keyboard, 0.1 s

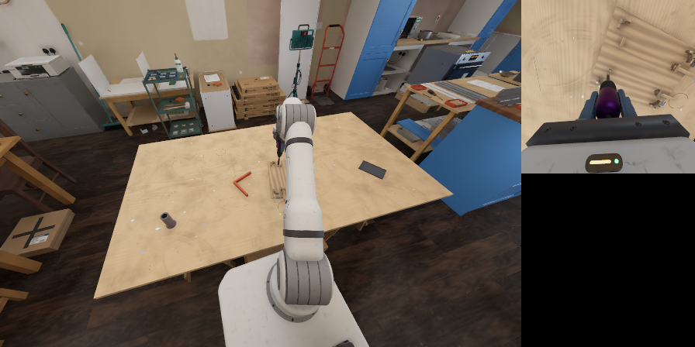R 115 655 796, 0 100 1, 49 1 -87, 35. Base. Head -19 48. Camera 824, 0 74 67, 100 0 0

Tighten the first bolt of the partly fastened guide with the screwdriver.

> f1 s1 x35
